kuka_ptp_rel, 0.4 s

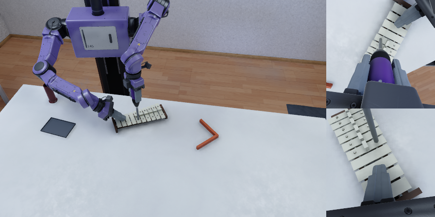R joints 71 9 104 66 83 64 -63, 565 144 48, 0 75 -67, 100 0 0, 0. L joints 144 21 26 84 -9 -83 -8, 563 221 192, 2 -2 -100, -82 -57 -1, 37. Torso joints 620. Base. Camera 1466 341 1040, -70 1 -72, 2 100 -1

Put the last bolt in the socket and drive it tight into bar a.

R: PTP_REL {A1 0.00, A2 -0.05, A3 0.00, A4 -0.09, A5 0.01, A6 0.02, A7 -0.04}
R: GRIP(0.3)
L: PTP_REL {A1 -0.03, A2 0.24, A3 -0.21, A4 -0.16, A5 -0.02, A6 -0.11, A7 -0.33}
L: GRIP(27.0)
